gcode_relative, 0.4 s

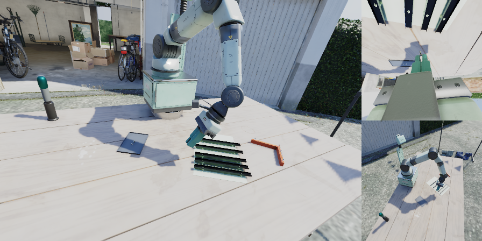R 439 -84 92, -16 -50 -85, 98 -19 -7, 5. Camera 861 -373 451, -77 43 -47, 43 90 11

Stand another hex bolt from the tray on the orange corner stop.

G91 G1 X39.9 Y79.0 Z1.6 A-7.9 B0.7 C18.2 S6.0
